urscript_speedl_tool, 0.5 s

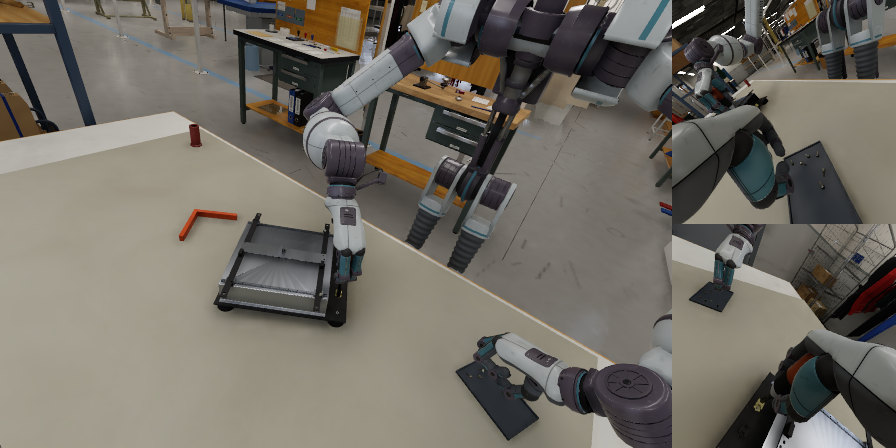R 95 527 520, -1 100 0, 12 0 -99, 21, tips 21 33 153, 34 77 154, 9 73 154. L 414 595 328, -9 99 13, 53 16 -83, 1, tips 24 -43 133, 27 -75 135, 8 -54 93. Base. Camera 652, 9 60 79, 99 -15 0

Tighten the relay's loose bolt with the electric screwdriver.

speedl(in_tool([0.000, 0.000, 0.000, 0.00, 0.00, 0.00]), a=5) # right
rq_move(242) # right
set_thumb([-0.002, -0.002, 0.000]) # right
set_index([0.000, 0.000, 0.000]) # right
set_middle([0.000, 0.000, 0.000]) # right
speedl(in_tool([0.000, 0.000, 0.000, 0.00, 0.00, 0.00]), a=5) # left
rq_move(252) # left
set_thumb([0.000, 0.000, 0.000]) # left
set_index([0.000, 0.000, 0.000]) # left
set_middle([0.000, 0.000, 0.000]) # left
set_base([0.000, 0.000, 0.000])
